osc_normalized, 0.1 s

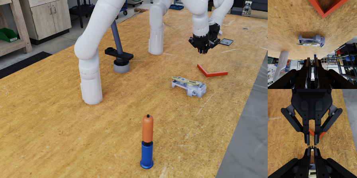R 434 121 186, 0 50 -87, 100 1 0, 8. L 433 169 171, 0 -78 -63, 100 1 0, 14. Camera 751 -1003 692, -46 69 -56, 84 55 -1

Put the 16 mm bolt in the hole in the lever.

[-0.006, -0.023, -0.010, -0.026, 0.000, -0.007, 1.00, 0.000, 0.058, 0.016, 0.000, 0.000, 0.000, 0.67]
